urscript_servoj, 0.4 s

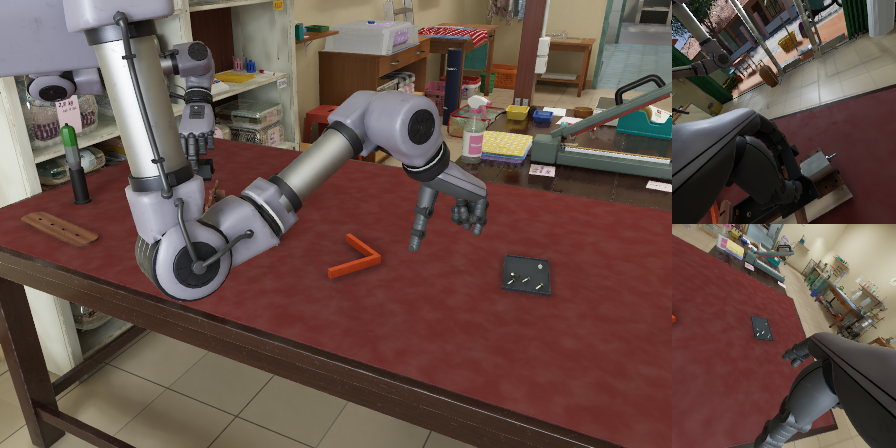R joints -2 8 121 7 -81 4, 451 -301 1002, 0 0 -100, 100 0 0, 96, tips 15 -12 123, 26 106 124, 5 106 125, -11 40 66, -27 38 59. L joints -7 45 109 81 -105 -100, 295 383 949, 0 1 -100, 50 87 1, 42, tips 16 -18 124, 23 -75 125, 5 -75 125, -12 -43 55, -28 -40 51. Torso joints 593. Base. Camera -111 -868 1391, 49 76 -43, 84 -54 -1
servoj([-0.0397, 0.1471, 2.1128, 0.1182, -1.4222, 0.0780]) # right
rq_move(0) # right
set_thumb([0.015, -0.012, 0.123]) # right
set_index([0.026, 0.106, 0.124]) # right
set_middle([0.005, 0.106, 0.125]) # right
set_ring([-0.011, 0.040, 0.066]) # right
set_little([-0.027, 0.038, 0.059]) # right
servoj([-0.1277, 0.7852, 1.8989, 1.4162, -1.8341, -1.7422]) # left
rq_move(143) # left
set_thumb([0.016, -0.018, 0.124]) # left
set_index([0.023, -0.075, 0.125]) # left
set_middle([0.005, -0.075, 0.125]) # left
set_ring([-0.012, -0.043, 0.055]) # left
set_little([-0.028, -0.040, 0.051]) # left
set_torso([0.593])
set_base([0.000, 0.000, 0.0000])

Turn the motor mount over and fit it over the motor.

set_thumb([0.015, -0.011, 0.123]) # right
set_ring([-0.012, 0.041, 0.065]) # right
servoj([-0.2460, 0.7700, 1.9005, 1.3611, -1.7459, -1.8240]) # left
rq_move(181) # left
set_thumb([0.018, -0.044, 0.118]) # left
set_index([0.023, -0.062, 0.123]) # left
set_middle([0.005, -0.062, 0.121]) # left
set_ring([-0.012, -0.044, 0.055]) # left
set_little([-0.027, -0.040, 0.051]) # left
set_base([0.000, 0.000, 0.0001])
